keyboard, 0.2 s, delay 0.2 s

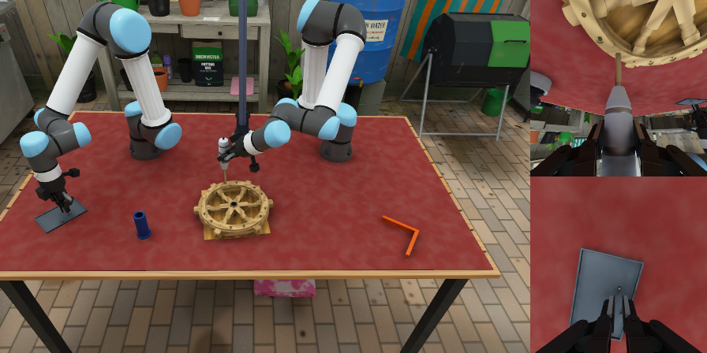R -668 951 908, 0 100 1, 88 1 -47, 10. L -111 814 1057, -64 64 42, -56 -1 -83, 37. Camera 1001, 2 65 76, 100 -4 0

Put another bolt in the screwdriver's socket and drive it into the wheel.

L> x10
